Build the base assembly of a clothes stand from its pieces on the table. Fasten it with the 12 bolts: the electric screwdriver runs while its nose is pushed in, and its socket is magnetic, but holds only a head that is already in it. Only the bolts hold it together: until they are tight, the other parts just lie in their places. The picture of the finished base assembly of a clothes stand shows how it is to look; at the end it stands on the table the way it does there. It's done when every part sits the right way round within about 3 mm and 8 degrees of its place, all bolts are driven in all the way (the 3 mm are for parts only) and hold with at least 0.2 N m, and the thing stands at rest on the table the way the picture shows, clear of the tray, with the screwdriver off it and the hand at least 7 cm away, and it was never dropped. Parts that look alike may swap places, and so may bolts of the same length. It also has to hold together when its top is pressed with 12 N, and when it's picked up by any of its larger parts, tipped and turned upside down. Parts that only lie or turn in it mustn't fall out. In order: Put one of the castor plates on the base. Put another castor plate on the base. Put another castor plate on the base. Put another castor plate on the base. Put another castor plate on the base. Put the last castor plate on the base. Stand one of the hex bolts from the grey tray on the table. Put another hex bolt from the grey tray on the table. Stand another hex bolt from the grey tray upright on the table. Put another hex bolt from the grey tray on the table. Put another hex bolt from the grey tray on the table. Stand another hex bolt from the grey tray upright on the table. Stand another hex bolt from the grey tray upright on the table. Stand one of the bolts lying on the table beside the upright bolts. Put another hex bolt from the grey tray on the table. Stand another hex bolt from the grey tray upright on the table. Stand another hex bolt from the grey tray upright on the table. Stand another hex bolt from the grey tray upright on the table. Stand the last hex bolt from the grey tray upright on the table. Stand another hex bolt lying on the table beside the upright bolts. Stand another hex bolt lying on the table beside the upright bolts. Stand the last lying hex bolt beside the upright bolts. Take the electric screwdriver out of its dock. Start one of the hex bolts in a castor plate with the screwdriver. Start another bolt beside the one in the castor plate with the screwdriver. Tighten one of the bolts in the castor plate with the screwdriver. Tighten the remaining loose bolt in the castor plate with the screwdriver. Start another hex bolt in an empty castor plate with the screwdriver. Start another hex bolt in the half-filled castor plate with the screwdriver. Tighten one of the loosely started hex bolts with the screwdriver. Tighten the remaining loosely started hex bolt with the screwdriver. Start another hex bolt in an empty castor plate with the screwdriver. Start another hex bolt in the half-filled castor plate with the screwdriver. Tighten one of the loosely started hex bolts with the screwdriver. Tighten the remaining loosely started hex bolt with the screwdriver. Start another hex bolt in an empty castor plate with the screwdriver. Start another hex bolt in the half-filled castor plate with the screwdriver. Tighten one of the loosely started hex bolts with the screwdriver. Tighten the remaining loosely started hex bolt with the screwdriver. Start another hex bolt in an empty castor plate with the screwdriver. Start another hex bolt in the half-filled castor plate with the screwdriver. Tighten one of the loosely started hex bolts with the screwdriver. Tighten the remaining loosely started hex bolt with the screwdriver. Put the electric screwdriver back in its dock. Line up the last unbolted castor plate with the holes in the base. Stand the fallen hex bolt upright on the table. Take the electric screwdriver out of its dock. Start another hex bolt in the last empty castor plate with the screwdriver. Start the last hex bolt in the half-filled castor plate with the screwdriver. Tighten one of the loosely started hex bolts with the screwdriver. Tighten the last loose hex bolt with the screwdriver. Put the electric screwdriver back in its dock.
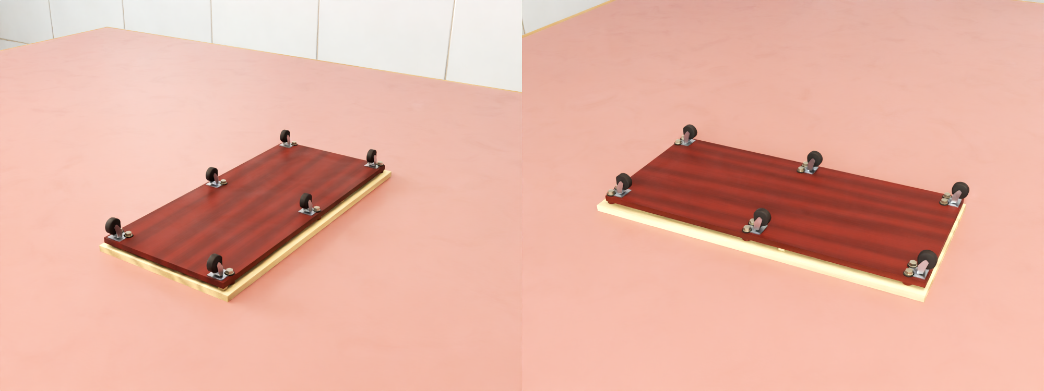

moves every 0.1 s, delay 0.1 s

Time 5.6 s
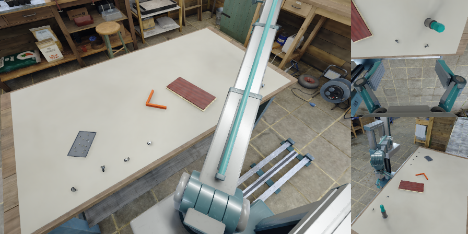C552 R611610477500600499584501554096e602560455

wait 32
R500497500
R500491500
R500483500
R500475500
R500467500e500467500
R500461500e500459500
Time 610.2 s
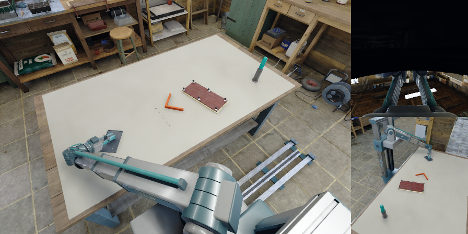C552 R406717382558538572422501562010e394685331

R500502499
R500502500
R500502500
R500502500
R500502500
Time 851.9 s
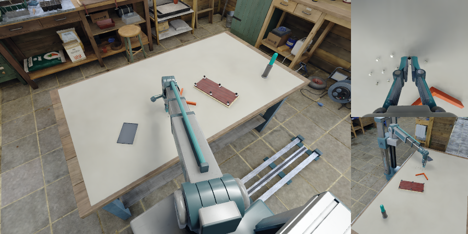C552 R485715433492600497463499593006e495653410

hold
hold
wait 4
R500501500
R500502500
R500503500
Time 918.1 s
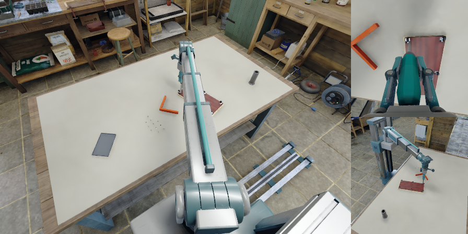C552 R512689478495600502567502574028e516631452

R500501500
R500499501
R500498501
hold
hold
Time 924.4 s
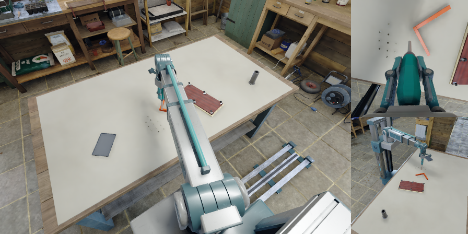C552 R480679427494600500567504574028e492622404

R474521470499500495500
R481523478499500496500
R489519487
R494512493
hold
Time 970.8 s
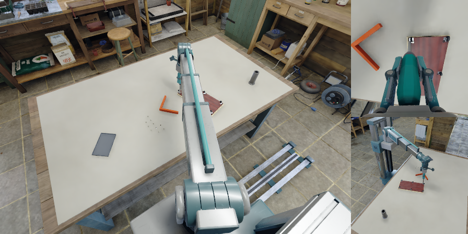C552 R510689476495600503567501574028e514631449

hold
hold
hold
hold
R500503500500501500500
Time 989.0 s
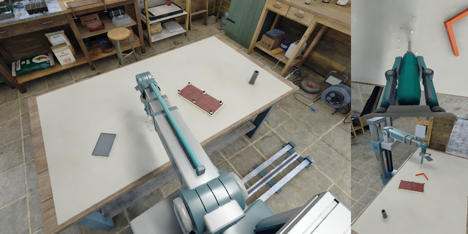C552 R465691409502600499568500574028e474632387

R500499500
R500498500
hold
hold
hold
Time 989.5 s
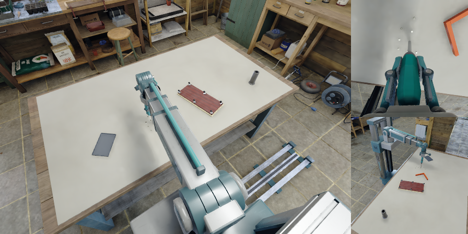C552 R465691409502600499568500574028e475632386

hold
hold
hold
hold
hold
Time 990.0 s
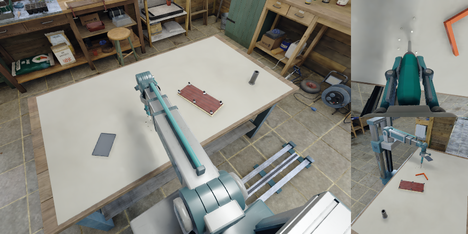C552 R465691409502600499568500574028e475632386

hold
hold
hold
hold
hold
hold
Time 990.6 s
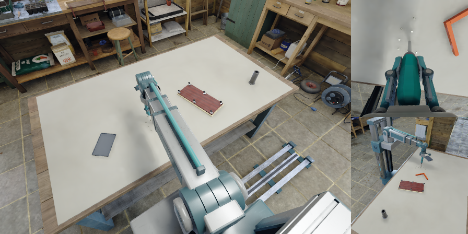C552 R465691409502600499568500574028e475632386

R500499500
R500498500
R500496500
R500492500
R501484501
R503476502
R510467506
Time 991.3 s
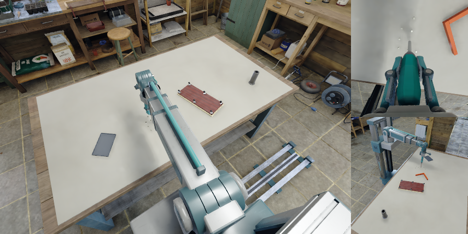C552 R465688409502600499568500574028e475630386

R519460512
R531461519501500501500
R542467525
R551477530501500501500
R556486533501500501500
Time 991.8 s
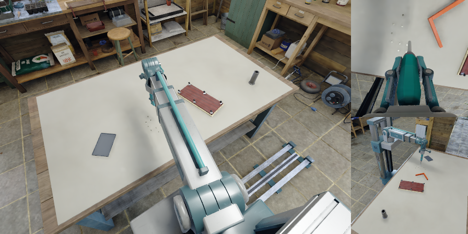C552 R475674415500600499568500574028e482619391

R557491535501500501500
R558494535501500501500
R558496535501500501500
R558498536501500501500
R559499536501500501500
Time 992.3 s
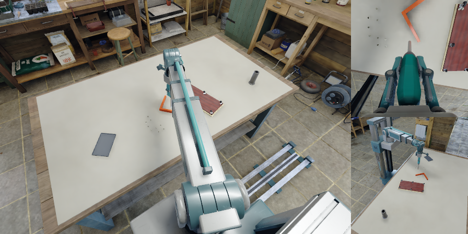C552 R497671429498600500568501574028e501616402

R560501535501500501500
R560502535
R559504534502500501500
R558505535
R555507534
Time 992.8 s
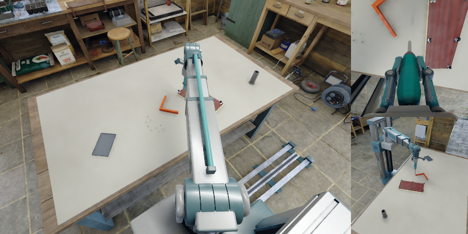C552 R520672443496600501568502574028e521616416

R549511530501500500500
R541516525
R531520518
R521522512
R513516507
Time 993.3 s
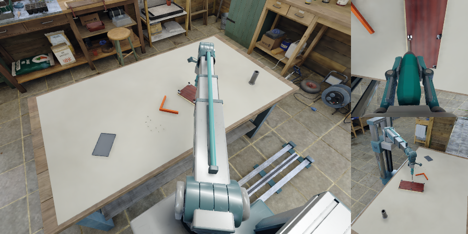C552 R538678454496600502567501574028e537620426

R506509503
R502503501500500501500
hold
hold
R500499500500500500500
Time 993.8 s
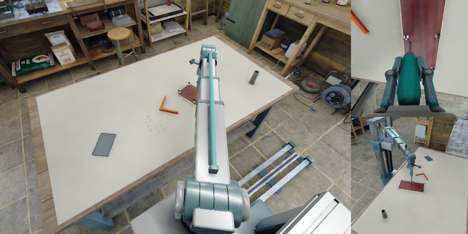C552 R540681455495600502567502574028e540624428

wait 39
R500500500
R499505499
R496513498499500501500
R495517497
R496513498
hold
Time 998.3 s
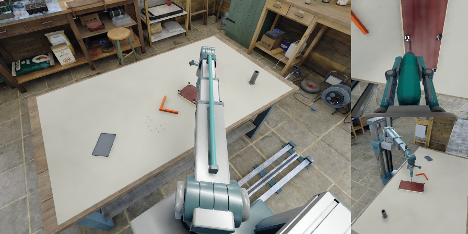C552 R539684454495600502567502574028e540627428

hold
hold
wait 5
R500500500
R500502500
R500504500
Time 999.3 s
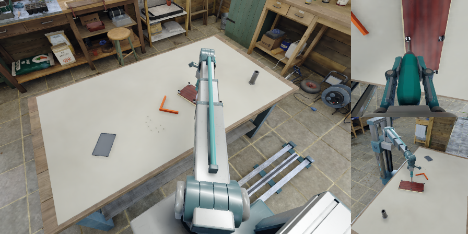C552 R539686454494600502567503574028e540628428

R500506500
R500507500
hold
R500499500
hold
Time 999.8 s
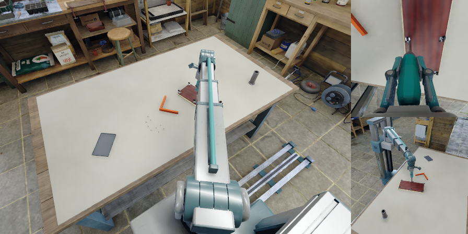C552 R539688454494600502567503574028e540630428

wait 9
R500500500
R499501499
hold
hold
R499501499
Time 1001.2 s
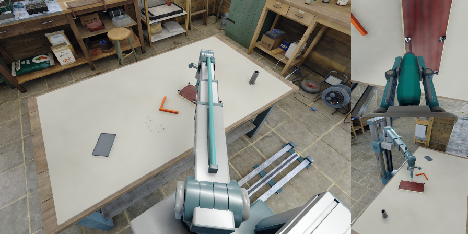C552 R538688454494600502567502574028e539630428

hold
R500501500
hold
hold
hold
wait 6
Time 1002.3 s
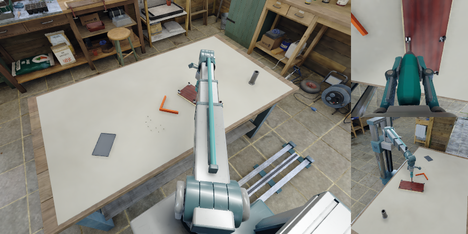C552 R538688454494600502567503574028e539630428

hold
R500501501
hold
hold
hold
R500501501
hold
hold
R500501500
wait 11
R500501500
R501501499
hold
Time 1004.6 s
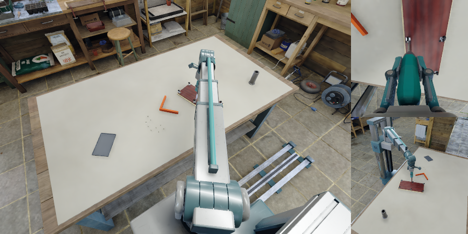C552 R538688454494600502567503574028e539630428

hold
hold
hold
R500501501
hold
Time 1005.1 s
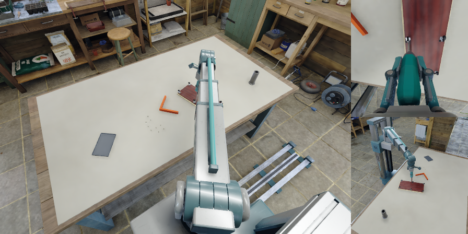C552 R539688454494600502567503574028e540630428

hold
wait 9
R500501501
R499501502
hold
hold
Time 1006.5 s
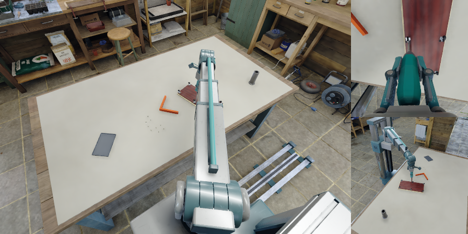C552 R538688454494600501567503574028e540630428

hold
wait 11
R500501500
hold
R500501501
R500501502
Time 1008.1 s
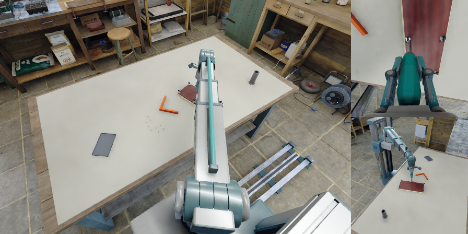C552 R538688454494600501567503574028e539630428

hold
hold
hold
R500501500
hold
hold
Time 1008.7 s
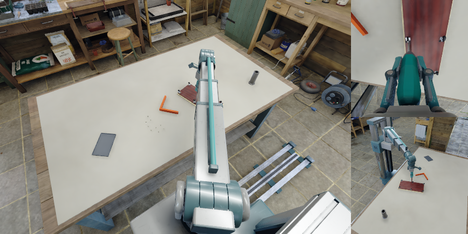C552 R538688454494600501567503574028e539630429

hold
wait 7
R499503501
R499504501
R499506501
hold
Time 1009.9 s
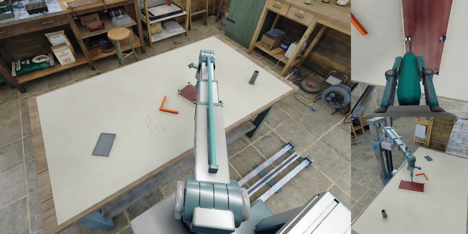C552 R538688454494600501567503574028e539630428

hold
R500504500
hold
hold
hold
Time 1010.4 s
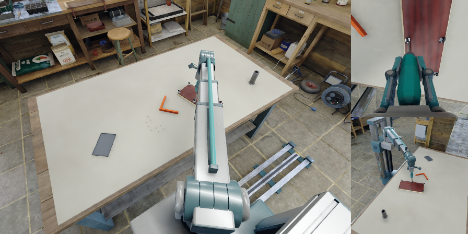C552 R538689455494600503567502574028e539631428

hold
hold
hold
hold
R500503500
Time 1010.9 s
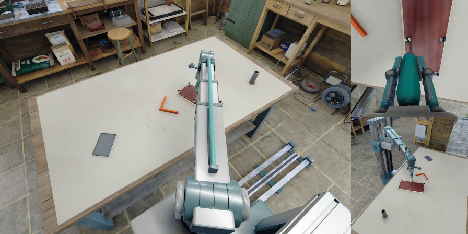C552 R538689454494600503567502574028e540631428

R500502501
R500500501
R500499500
R500499500
hold
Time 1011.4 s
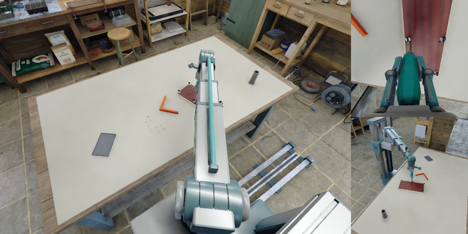C552 R538688454494600502567503574028e539630428

hold
hold
hold
hold
hold
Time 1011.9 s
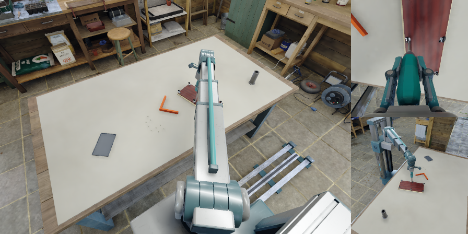C552 R538688454494600502567503574028e539630428

hold
hold
hold
R501500500
R500499499
R500497499
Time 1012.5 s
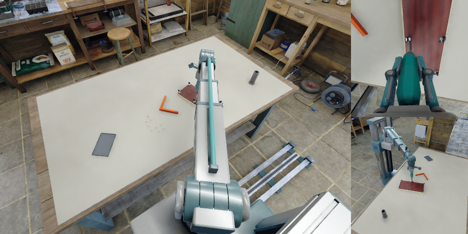C552 R538688454494600502567503574028e539630428

R500496499
hold
hold
hold
hold
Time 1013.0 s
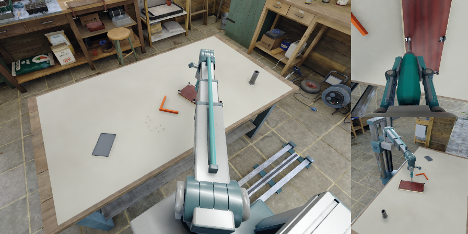C552 R538687454494600502567503574028e539629428

hold
hold
hold
hold
hold
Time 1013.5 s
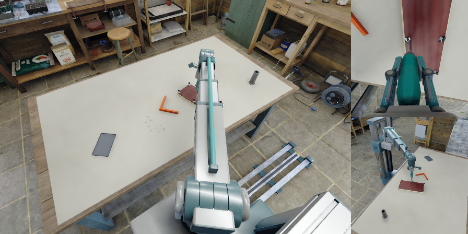C552 R538687454494600501567503574028e539629428

hold
R500500500
R500502499501500500500
R501503498502500501500
R504502498502500504500
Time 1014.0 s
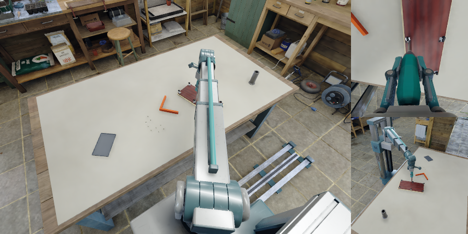C552 R538687454494600501567503574028e539630428

R508502500501500507500
R512503502499499510500
R515503504497499513500
R516504503498499514500
R516505501500500514500
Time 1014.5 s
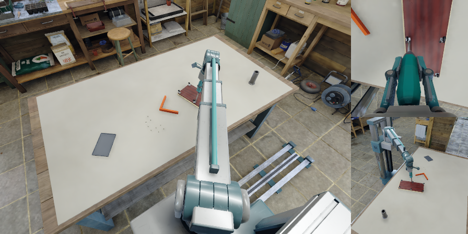C552 R541688454485599502566509574028e547631428

R516507499501500514500
R515507498502500513500
R513506498501500512500
R511505499501500509500
R508504499501500507500
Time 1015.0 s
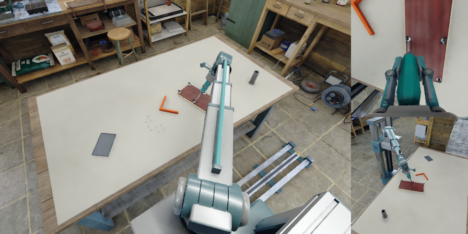C552 R547689454466594502563521574028e561634428

hold
R503501499500500502500
hold
R502498500
hold
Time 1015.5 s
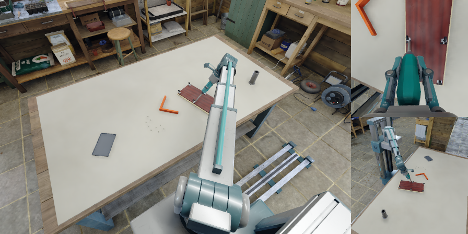C552 R550690454459591503562525575028e566636428

hold
R500498500
hold
hold
hold
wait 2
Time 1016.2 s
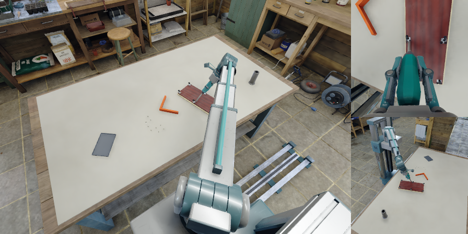C552 R550689454460591503562525575028e566635428

hold
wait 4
R501496499
R501488498
R498478496500500499500
R486471492500500498500
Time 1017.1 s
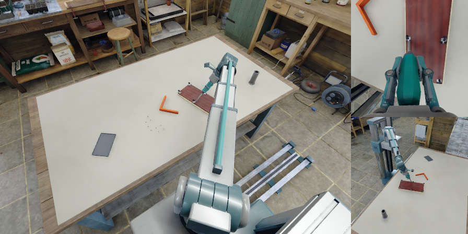C552 R550689453460591503562525575028e566635427

R471470487500500496500
R456476481499500495500
R447483478499500494500
R441489476499500493500
R438492475499500493500
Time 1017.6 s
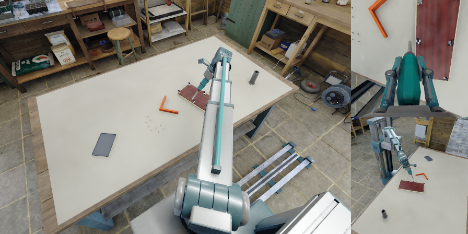C552 R539679448465594502563522574028e554625422

R436494475499500493500
R436497476499500492500
R436498477499500492500
R436499477499500492500
R436499477499500492500
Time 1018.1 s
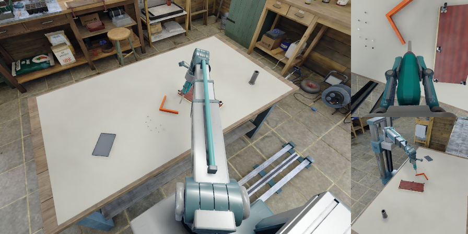C552 R514677439475597501565516574028e528622413

R436499476499500492500
R436500476499500492500
R435501475499500492500
R435503476499500492500
R436504477499500492500
